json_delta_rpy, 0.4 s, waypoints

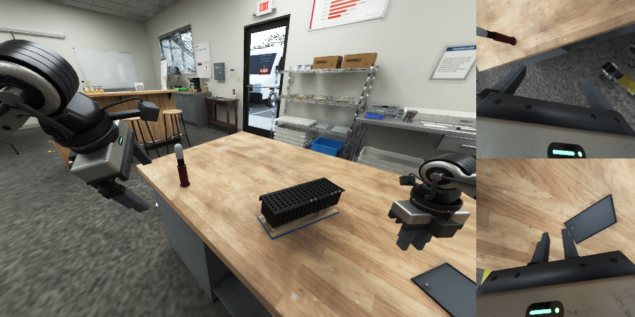R 481 -330 112, -1 -11 -99, 20 -98 10, 24. L 347 281 289, 42 0 -91, -78 -51 -36, 108. Base. Camera 129 22 480, 87 22 -45, 24 -97 0

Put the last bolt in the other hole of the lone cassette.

{"right": {"position": {"x": -16.0, "y": -65.1, "z": -71.0}, "rotation": {"roll": 15.3, "pitch": 1.5, "yaw": 7.6}}, "left": {"position": {"x": 0.0, "y": 0.1, "z": -0.1}, "rotation": {"roll": 0.1, "pitch": 0.0, "yaw": 0.0}}}
